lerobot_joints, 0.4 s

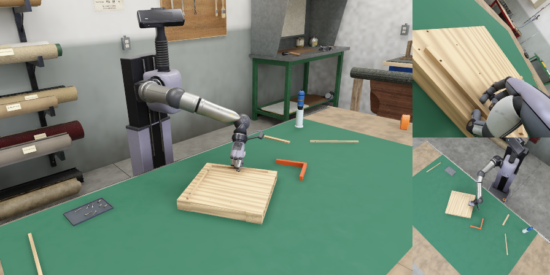R joints 96 20 56 58 -103 -80 115, 630 -203 35, 0 1 -100, 29 -96 -1, 7, tips 15 26 90, 15 53 91, 5 37 53, -8 36 47. Torso joints 688. Base. Camera 1250 -1227 654, -57 74 -37, 80 59 -4
{"j1.pos": 96.3, "j2.pos": 20.2, "j3.pos": 56.3, "j4.pos": 57.7, "j5.pos": -102.7, "j6.pos": -80.2, "j7.pos": 114.5, "grip.pos": 9, "thumb_x.pos": 14.5, "thumb_y.pos": 25.5, "thumb_z.pos": 90.1, "index_x.pos": 15.0, "index_y.pos": 52.8, "index_z.pos": 90.6, "middle_x.pos": 5.3, "middle_y.pos": 37.2, "middle_z.pos": 53.0, "ring_x.pos": -8.3, "ring_y.pos": 35.7, "ring_z.pos": 47.1, "t1.pos": 687.8, "forward.pos": 0.0, "left.pos": 0.0, "turn_left.pos": 0.0}

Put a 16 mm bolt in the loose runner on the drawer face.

{"j1.pos": 99.6, "j2.pos": 21.0, "j3.pos": 56.8, "j4.pos": 59.5, "j5.pos": -101.7, "j6.pos": -82.5, "j7.pos": 113.4, "grip.pos": 8, "thumb_x.pos": 14.6, "thumb_y.pos": 25.1, "thumb_z.pos": 90.3, "index_x.pos": 15.0, "index_y.pos": 53.8, "index_z.pos": 91.6, "middle_x.pos": 5.3, "middle_y.pos": 36.1, "middle_z.pos": 59.8, "ring_x.pos": -8.3, "ring_y.pos": 33.6, "ring_z.pos": 52.7, "t1.pos": 681.1, "forward.pos": 0.1, "left.pos": 0.0, "turn_left.pos": 0.0}
